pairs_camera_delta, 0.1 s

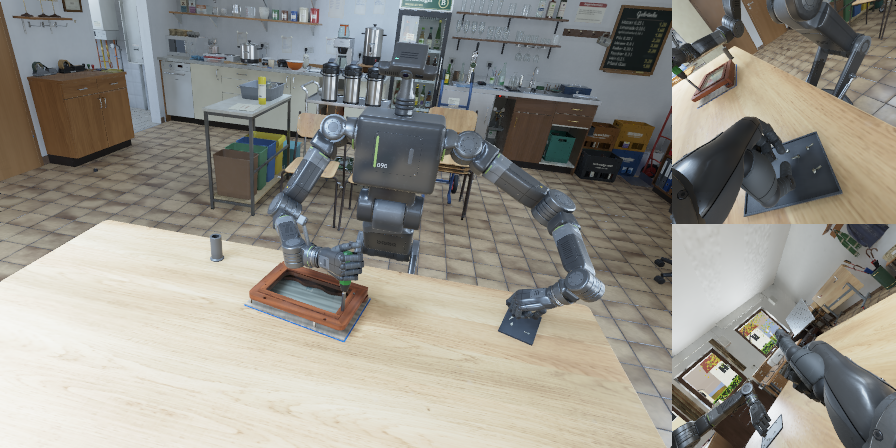R 89 85 1072, 99 -7 12, 14 29 -95, 0, tips 66 95 80, 22 43 73, 5 39 69, -11 36 69, -27 38 71. L 558 277 1213, 0 79 62, 90 26 -34, 4, tips 17 -33 106, 18 -61 108, 7 -43 74, -10 -41 66, -21 -39 59. Base. Camera 779, 7 -89 -45

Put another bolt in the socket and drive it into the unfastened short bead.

R: position x=+0 y=+3 z=+2 rotation rx=+0.7 ry=+0.6 rz=-0.8 thumb thumb_x=-2 thumb_y=+1 thumb_z=+0 index index_x=+0 index_y=+0 index_z=-4 middle middle_x=+0 middle_y=+2 middle_z=-5 ring ring_x=+0 ring_y=+2 ring_z=-4 little little_x=+0 little_y=+0 little_z=-3 | L: position x=+0 y=+1 z=+0 rotation rx=+0.0 ry=+0.2 rz=+0.1 thumb thumb_x=+0 thumb_y=+0 thumb_z=+1 index index_x=+0 index_y=+0 index_z=+0 middle middle_x=+0 middle_y=+0 middle_z=+0 ring ring_x=+0 ring_y=+0 ring_z=+0 little little_x=+0 little_y=+0 little_z=+0 | base forward=+0 left=+0 turn_left=+0.0
